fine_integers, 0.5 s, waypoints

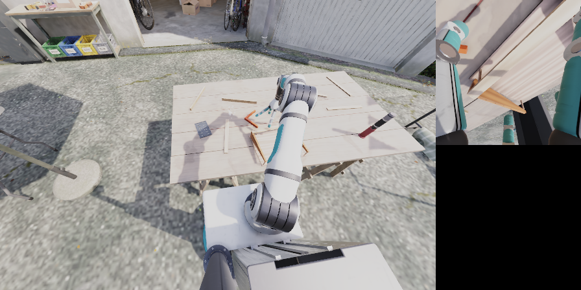R 631 -301 900, -24 2 -97, -97 8 25, 158, tips 0 -87 147, 112 -36 130, 51 70 147, -51 71 147, -111 -36 131. Base. Head -8 58. Camera 12 175 1655, 52 -7 -85, -14 -99 0
63124,-30051,89994,20111,-21756,-2747,15810,0,-8711,14653,11166,-3635,13030,5145,7038,14658,-5133,7084,14661,-11106,-3613,13087,0,0,0,-1404,10116

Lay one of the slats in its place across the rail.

65094,-23260,88994,24098,-18847,-1381,12331,0,-7093,14660,11423,-3633,12829,3927,5422,14667,-3960,5447,14670,-11275,-3656,12908,3,-9,0,-1426,10104
